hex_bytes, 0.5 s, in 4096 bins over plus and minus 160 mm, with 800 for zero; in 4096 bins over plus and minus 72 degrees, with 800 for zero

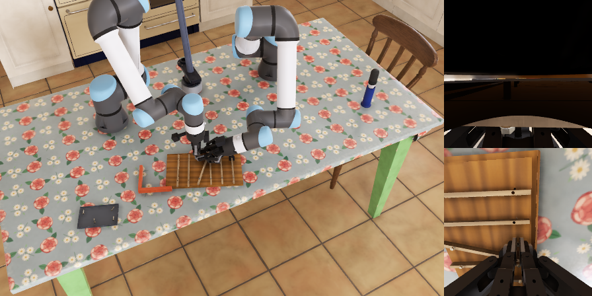R -120 1349 1219, 1 100 0, 0 0 100, 4. L -100 1353 1219, -93 38 0, 0 0 -100, 30. Camera 2151, -1 73 68, 100 1 0

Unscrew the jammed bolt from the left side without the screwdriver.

800800800800800800FEA800800800800800800C54
